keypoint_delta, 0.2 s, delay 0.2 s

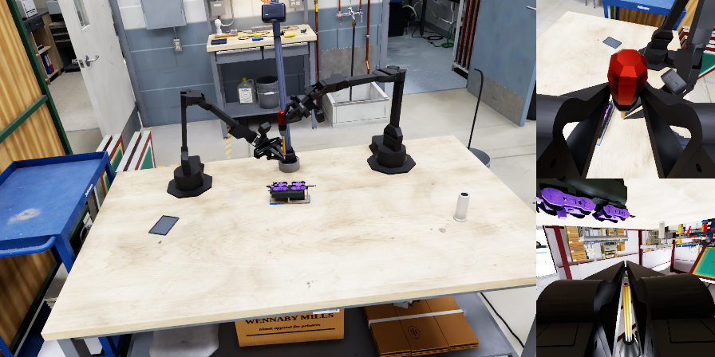R -13 850 1547, 66 19 -72, 74 0 68, 2. L 2 675 1535, -80 57 -15, -21 -3 98, 30. Camera 1003, -5 52 85, 100 9 0

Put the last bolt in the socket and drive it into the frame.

R500500500503500503497500497 L500508500503501490499500510
